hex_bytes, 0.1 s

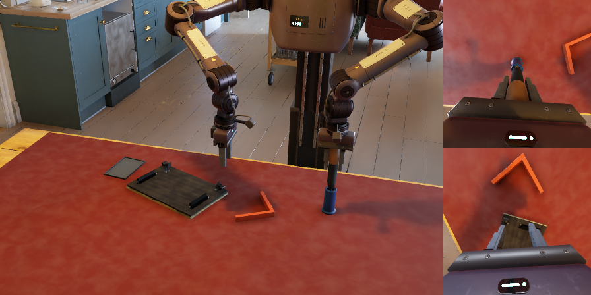R 8 834 1524, 0 100 0, -30 0 -96, 50. L 354 833 1472, 0 100 0, -95 0 30, 34. Base. Camera 1007, 0 46 89, 100 1 0

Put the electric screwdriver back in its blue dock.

8008008008008008008C3805800827800800800FFC800800800
